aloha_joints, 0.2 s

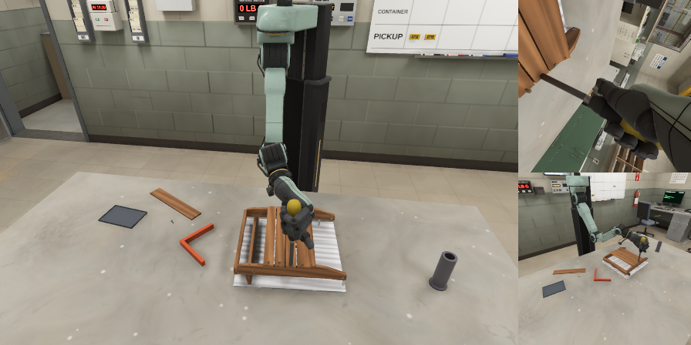R joints -37 31 94 18 -56 -98, 684 495 218, 92 22 -33, -27 96 -10, 0, tips 79 115 95, 28 40 87, 7 39 85, -14 34 71. Torso joints 534. Base. Camera 1147 823 768, -64 -56 -53, -65 76 -1
[-0.653, 0.542, 1.639, 0.310, -0.970, -1.709, 0.00, 0.079, 0.115, 0.095, 0.028, 0.040, 0.087, 0.007, 0.039, 0.085, -0.014, 0.034, 0.071, 0.534, 0.000, 0.000, 0.000]

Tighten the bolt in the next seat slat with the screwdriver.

[-0.655, 0.537, 1.634, 0.310, -0.963, -1.712, 0.00, 0.079, 0.115, 0.096, 0.028, 0.041, 0.084, 0.007, 0.041, 0.078, -0.015, 0.038, 0.066, 0.534, 0.000, 0.000, 0.000]
